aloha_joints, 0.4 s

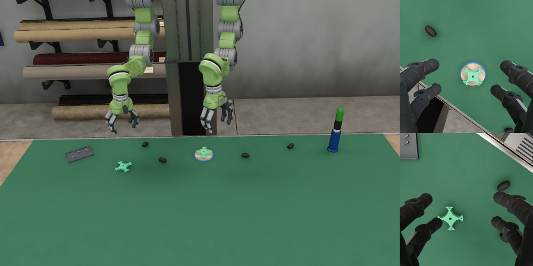R joints 7 -19 67 56 114 145 -10, 440 -277 160, -15 -12 -98, -55 84 -2, 76, tips 18 -50 147, 18 42 147, -18 42 147, -18 -42 147. L joints -12 -4 49 68 111 152 -104, 504 127 197, 1 8 -100, 64 -76 -5, 76, tips 18 50 147, 18 -42 147, -18 -42 147, -18 42 147. Torso joints 788. Base. Camera 1722 96 963, -83 -3 -55, -1 100 -3
[-0.212, -0.061, 0.863, 1.194, 1.941, 2.658, -1.807, 0.60, 0.018, 0.050, 0.147, 0.018, -0.042, 0.147, -0.018, -0.042, 0.147, -0.018, 0.042, 0.147, 0.120, -0.340, 1.177, 0.974, 1.987, 2.524, -0.178, 0.60, 0.018, -0.050, 0.147, 0.018, 0.042, 0.147, -0.018, 0.042, 0.147, -0.018, -0.042, 0.147, 0.788, 0.000, 0.000, 0.000]

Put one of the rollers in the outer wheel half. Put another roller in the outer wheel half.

[-0.032, -0.139, 0.746, 1.349, 1.948, 2.587, -1.537, 0.39, 0.018, 0.035, 0.147, 0.018, -0.029, 0.147, -0.018, -0.029, 0.147, -0.018, 0.029, 0.147, -0.117, -0.139, 0.938, 0.871, 2.053, 2.339, -0.124, 0.37, 0.018, -0.035, 0.147, 0.018, 0.025, 0.147, -0.018, 0.025, 0.147, -0.018, -0.025, 0.147, 0.788, 0.000, 0.000, 0.000]
